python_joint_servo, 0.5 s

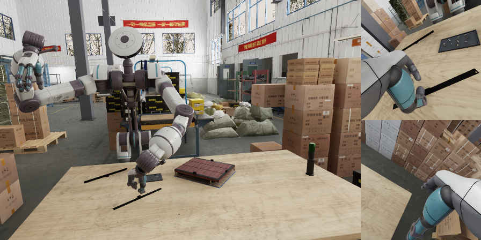R joints 68 57 -22 112 63 -105 32, 619 -386 605, 0 0 -100, 100 0 0, 119, tips 21 -13 152, 30 130 154, 6 130 155. L joints 67 20 -80 56 108 -88 -111, 637 51 44, -9 -6 -99, 77 62 -11, 8, tips 24 -38 133, 26 -78 135, 9 -55 93. Torso joints 568. Base. Camera 1755 147 630, -97 13 -19, 14 99 -3
right.servo_j([1.181, 0.994, -0.388, 1.955, 1.108, -1.837, 0.550])
right.gripper.move(0.119)
right.move_thumb(0.021, -0.013, 0.152)
right.move_index(0.030, 0.130, 0.154)
right.move_middle(0.006, 0.130, 0.155)
left.servo_j([1.162, 0.355, -1.402, 0.978, 1.891, -1.532, -1.939])
left.gripper.move(0.008)
left.move_thumb(0.024, -0.038, 0.133)
left.move_index(0.026, -0.078, 0.135)
left.move_middle(0.009, -0.055, 0.093)
torso.move(0.568)
base.move(0.000, 0.000, 0.000)

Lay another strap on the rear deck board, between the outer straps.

right.servo_j([1.180, 0.994, -0.388, 1.954, 1.108, -1.836, 0.549])
left.servo_j([1.156, 0.335, -1.425, 0.927, 1.902, -1.513, -1.972])
